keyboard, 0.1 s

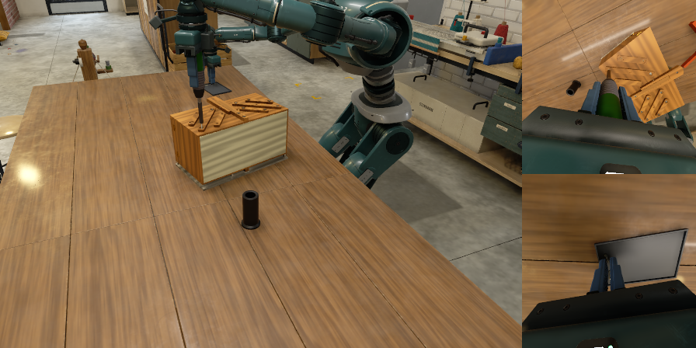R -230 588 1768, 0 100 0, 60 0 -80, 6. L -156 305 924, 0 100 0, 24 0 97, 31. Base. Camera 1373, 0 53 85, 100 0 0

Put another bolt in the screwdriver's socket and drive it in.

R> z2 L> f2 s1 x30
